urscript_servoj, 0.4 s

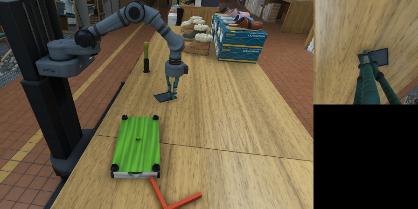R joints -2 0 55 79 -14 54 12, 664 15 25, 0 0 -100, -42 -91 0, 16. Torso joints 705. Base. Camera 708 -931 610, -12 81 -57, 99 15 2
servoj([-0.0303, 0.0077, 0.9653, 1.3732, -0.2478, 0.9396, 0.2047])
rq_move(223)
set_torso([0.705])
set_base([0.000, 0.000, 0.0000])

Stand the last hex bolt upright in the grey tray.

servoj([-0.0334, 0.0077, 0.9604, 1.3892, -0.2439, 0.9246, 0.2128])
set_base([0.000, 0.000, -0.0005])
